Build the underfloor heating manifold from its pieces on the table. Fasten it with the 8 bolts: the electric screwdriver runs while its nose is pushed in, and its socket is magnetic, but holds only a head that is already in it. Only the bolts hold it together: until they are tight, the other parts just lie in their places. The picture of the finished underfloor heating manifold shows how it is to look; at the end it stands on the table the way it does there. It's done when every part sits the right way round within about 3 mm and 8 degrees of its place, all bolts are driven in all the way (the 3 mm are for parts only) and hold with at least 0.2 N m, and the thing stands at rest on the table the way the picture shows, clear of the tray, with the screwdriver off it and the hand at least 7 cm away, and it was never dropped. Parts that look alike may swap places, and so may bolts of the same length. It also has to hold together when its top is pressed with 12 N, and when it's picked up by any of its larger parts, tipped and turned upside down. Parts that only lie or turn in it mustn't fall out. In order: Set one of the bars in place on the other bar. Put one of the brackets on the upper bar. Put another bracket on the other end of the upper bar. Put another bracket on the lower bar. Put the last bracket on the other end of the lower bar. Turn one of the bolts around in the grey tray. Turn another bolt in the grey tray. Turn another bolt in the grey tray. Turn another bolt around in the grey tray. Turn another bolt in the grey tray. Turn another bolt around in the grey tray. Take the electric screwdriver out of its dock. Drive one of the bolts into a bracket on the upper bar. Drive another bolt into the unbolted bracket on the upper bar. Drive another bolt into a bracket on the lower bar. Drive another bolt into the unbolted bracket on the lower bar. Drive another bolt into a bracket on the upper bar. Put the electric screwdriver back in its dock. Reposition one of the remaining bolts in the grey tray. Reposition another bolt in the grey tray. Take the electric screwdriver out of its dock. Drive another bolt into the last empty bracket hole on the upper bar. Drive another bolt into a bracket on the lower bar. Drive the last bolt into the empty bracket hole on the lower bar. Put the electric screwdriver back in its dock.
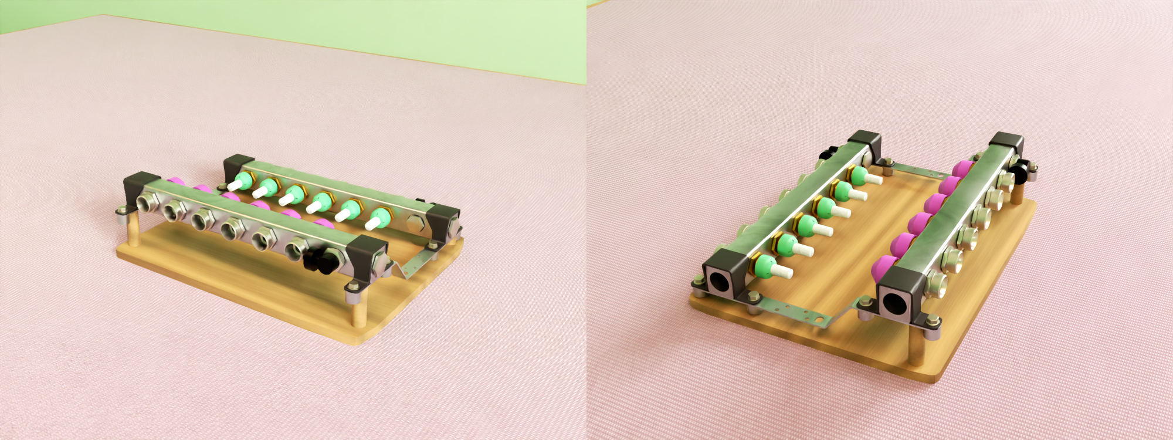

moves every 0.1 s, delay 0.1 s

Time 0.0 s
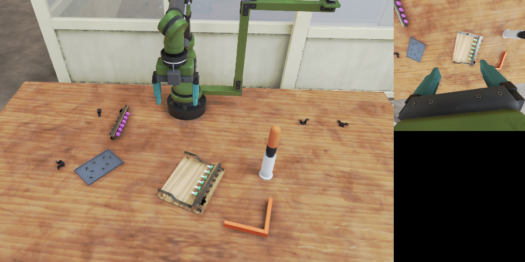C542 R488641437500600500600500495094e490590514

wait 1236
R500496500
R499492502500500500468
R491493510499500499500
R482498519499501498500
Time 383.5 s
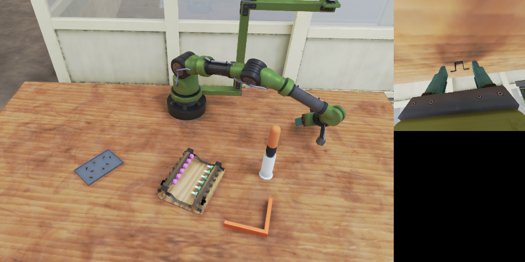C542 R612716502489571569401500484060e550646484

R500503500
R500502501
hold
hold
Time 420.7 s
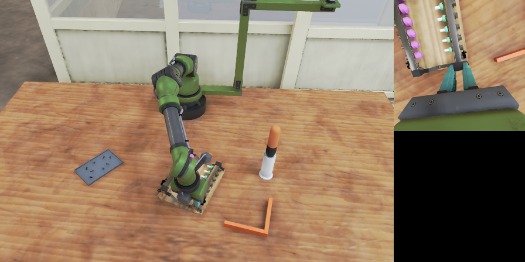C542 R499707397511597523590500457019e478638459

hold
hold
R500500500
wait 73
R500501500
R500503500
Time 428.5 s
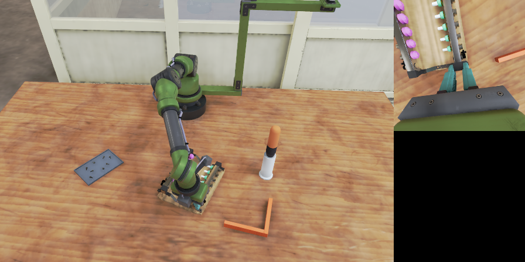C542 R500709397511597523590500457019e478639458

R500505500
R499506501
R499506500
R499506499
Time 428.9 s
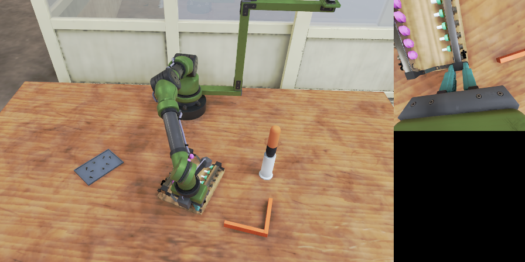C542 R499711397511597523590500457019e478639458

R500506499
R500506499
R500505499
R500505499
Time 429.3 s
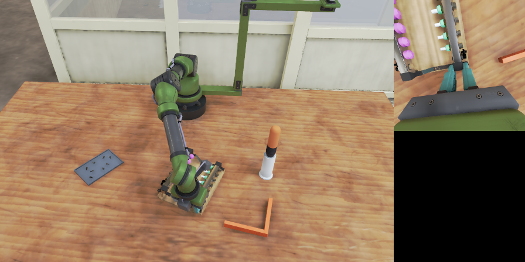C542 R499713396511597523590500457019e478641458

R500504500
R501504500
R500504500
R500503500
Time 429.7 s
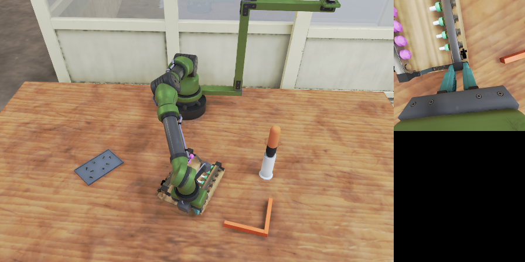C542 R499715396511597523590500457019e478642457

R500502500
R500502500
hold
hold
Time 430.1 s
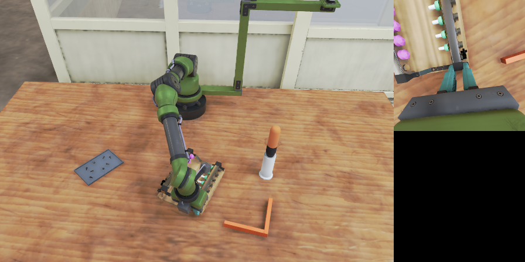C542 R499716396511597523590500457019e478642457

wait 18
R500501501
hold
hold
R500501500
hold
hold
hold
R500501500500499500515
R500501500500499500510
R500501500500500500500
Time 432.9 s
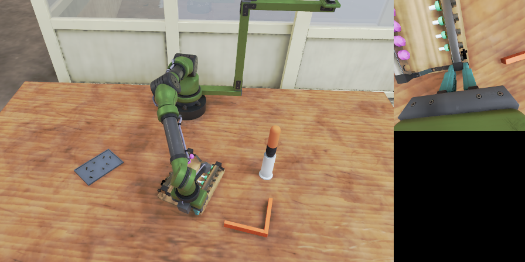C542 R499716397511597524590500457019e478642457

hold
hold
hold
hold
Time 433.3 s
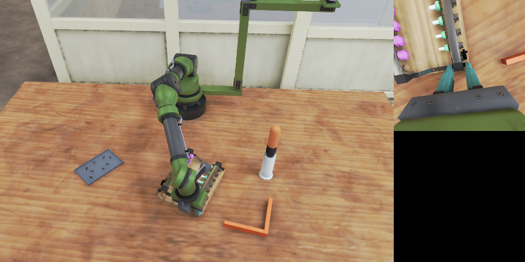C542 R499716397511597523590500457029e478642457

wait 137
R500499500
R500496500
R500490500500500500503
R497481502499500500500
R492473505497500501500
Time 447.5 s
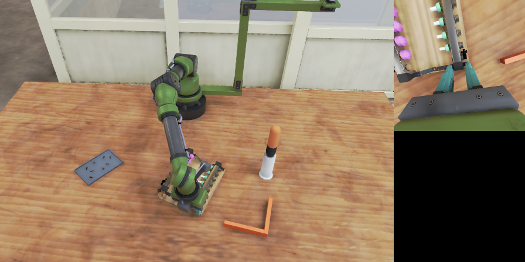C542 R499713397511597523590500457029e478639458

R478473510494500502500
R464479515490501504503
R458485517489501505496e468461534
R460490518490500505500
